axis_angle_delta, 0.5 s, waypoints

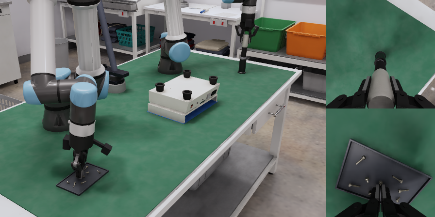R 409 -645 29, -12 -7 -99, 50 -86 0, 2. L 428 637 201, 0 0 -100, 88 48 0, 34. Camera 1165 -1284 704, -51 75 -43, 83 56 1

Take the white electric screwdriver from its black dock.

right position: 0.0 0.2 1.2; rotation: 0.60 0.46 0.66 0.7; gripper: 0.0
left position: 0.0 0.0 1.0; gripper: 2.5
